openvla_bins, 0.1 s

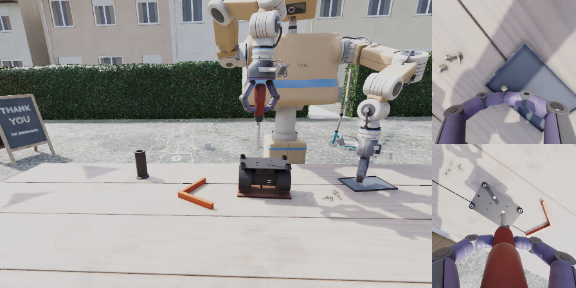R 127 -91 677, -2 96 29, -90 11 -42, 23, tips 0 -21 130, 0 19 130. L 475 125 750, -2 97 23, 64 -16 75, 0, tips 0 8 127, 0 -7 128. Base. Camera 366, -2 -96 -28

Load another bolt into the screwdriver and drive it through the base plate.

128 128 128 128 128 128 16 128 128 128 128 128 128 128 128 128 128 128 128 0 128 128 128 128 128 128 128 128 128
